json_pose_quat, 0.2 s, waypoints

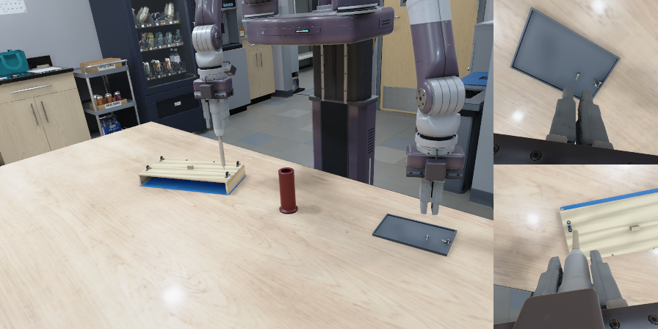R 437 -6 200, 2 1 -100, 43 -90 0, 36. L 347 542 85, -1 0 -100, -46 89 0, 9. Base. Camera 1031 804 487, -59 -70 -39, -73 67 -10
{"right": {"position": [0.437, -0.006, 0.200], "rotation": [0.001, -0.976, -0.219, -0.008], "gripper": 0.036}, "left": {"position": [0.347, 0.542, 0.085], "rotation": [0.005, 0.235, -0.972, -0.001], "gripper": 0.009}, "base": [0.000, 0.000, 0.000]}

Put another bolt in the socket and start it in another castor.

{"right": {"gripper": 0.000}, "left": {"position": [0.350, 0.544, 0.070], "rotation": [0.005, 0.179, -0.984, -0.001]}}
